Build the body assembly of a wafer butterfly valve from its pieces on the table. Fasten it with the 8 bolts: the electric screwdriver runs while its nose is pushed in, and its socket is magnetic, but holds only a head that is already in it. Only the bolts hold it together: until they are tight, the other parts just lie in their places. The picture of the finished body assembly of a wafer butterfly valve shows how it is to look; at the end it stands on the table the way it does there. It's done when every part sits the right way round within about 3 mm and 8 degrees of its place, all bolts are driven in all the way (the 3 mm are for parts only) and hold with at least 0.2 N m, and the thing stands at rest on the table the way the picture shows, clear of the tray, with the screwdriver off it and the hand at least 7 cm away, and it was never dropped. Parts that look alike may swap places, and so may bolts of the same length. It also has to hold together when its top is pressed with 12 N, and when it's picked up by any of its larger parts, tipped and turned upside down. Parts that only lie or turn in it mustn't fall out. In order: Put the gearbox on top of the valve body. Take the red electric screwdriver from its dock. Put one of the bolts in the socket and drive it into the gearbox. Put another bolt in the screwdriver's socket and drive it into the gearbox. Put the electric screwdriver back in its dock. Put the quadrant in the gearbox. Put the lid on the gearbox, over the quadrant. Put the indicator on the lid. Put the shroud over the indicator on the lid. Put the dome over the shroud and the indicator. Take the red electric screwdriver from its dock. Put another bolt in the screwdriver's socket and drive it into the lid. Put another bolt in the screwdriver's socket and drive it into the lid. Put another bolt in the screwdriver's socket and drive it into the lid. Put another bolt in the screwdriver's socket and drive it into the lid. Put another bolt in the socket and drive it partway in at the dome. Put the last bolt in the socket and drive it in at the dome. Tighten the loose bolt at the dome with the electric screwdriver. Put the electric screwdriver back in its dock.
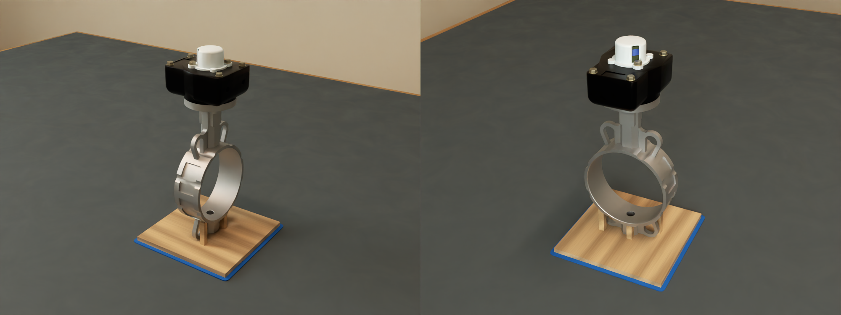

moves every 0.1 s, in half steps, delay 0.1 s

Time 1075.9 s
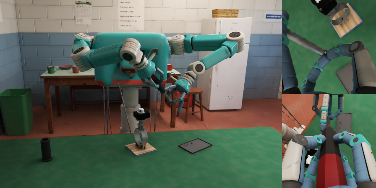C515 R517564521552570549508554416021t500483623i518500622m500518623r484500623e434541539 L536593541440570461445499583000t500505611i578500620m500495611r421500620e624523595

Rt499520488i470501479m497469479r530501480
Rt499520488i470501479m497469479r530501480 Lr502500501
Rt499520488i470501479m497469479r530501480
Rt499520488i470501479m497469479r530501480
Rt499520488i470501479m497469479r530501480
Rt499520488i470501479m497469479r530501480
Rt499520488i470501479m497469479r530501480
Rt499520488i470501479m497469479r530501480
Rt499520488i470501479m497469479r530501480
Rt499520488i470501479m497469479r530501480
Rt499520488i470501479m497469479r530502480
Rt499520488i470501479m497469479r530502480
Rt499520488i470501479m497469479r530502480
Rt499520488i470501479m497469479r530502480
Rt499520488i470502479m497469479r530502480
Rt499520488i470502479m497469479r530502480
Rt499520488i470502479m497469479r530502480
Rt499520488i470502479m497469479r530502480
Rt499520488i470502479m497469479r530502480
Rt499520488i470502479m497469479r530502480
Rt499520488i470502479m497469479r530502480
Rt499520488i470502479m497469479r530502480
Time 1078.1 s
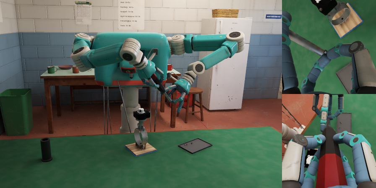C515 R517564521552570549508554416021t500483623i518500622m500518623r484500623e434541539 L536593541440570461445499583000t500505611i576500621m500495611r424500622e624523595

Rt499520488i470502479m497469479r530502480
Rt499520488i470502479m497469479r530502480
Rt499520488i470502479m497469479r530502480
Rt499520488i470502479m497469479r530502480
Rt499520488i470502479m497469479r530502480
Rt499520488i470502479m497469479r530502480
Rt499520488i470502479m497469479r530502480
Rt499520488i470502479m497469479r530502480
Rt499520488i470502479m497469479r530502480
Rt499520488i470502479m497469479r530502480
Rt499520488i470502479m497469479r530502480
Rt499520488i470502479m497469479r530502480
Rt499520488i470502479m497469479r530502480
Rt499520488i470502479m497469479r530502480
Rt499520488i470502479m497469479r530502480
Rt499520488i470502479m497469479r530502480 L498498502
Rt499520488i470502479m497469479r530502480 L501500504
Rt499520488i470502479m497469479r530502480 L505502505498502500500
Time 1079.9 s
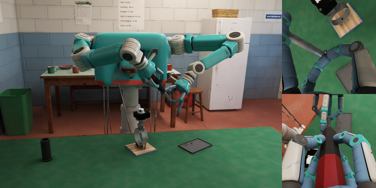C515 R517564521552570549508554416021t500483623i518500622m500518623r484500623e434541539 L536593541440570461445499583000t500505611i576500621m500495611r424500622e624524595

Rt499520488i470502479m497469479r530502480 L507502507492504501500
Rt499520488i470502479m497469479r530502480 L507502507484508503500
Rt499520488i470502479m497469479r530502480 L507504507480510503500
Rt499520488i470502479m497469479r530502480 L505504507478512504500
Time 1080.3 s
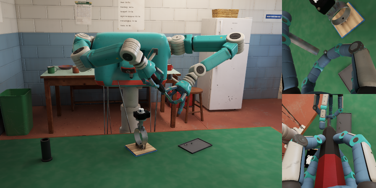C515 R517564521552570549508554416021t500483623i518500622m500518623r484500623e434541539 L537594542437565458449507586000t500505611i576500621m500495611r424500622e626526598

R498496502i470502480m497469479r530502480 L503502508477512506500
Ri470502480m497469479r530502480 L503500508481510505500
Ri470502480m497469479r530502480 L503500506488504502500i499500500
Ri470502480m497469479r530502480
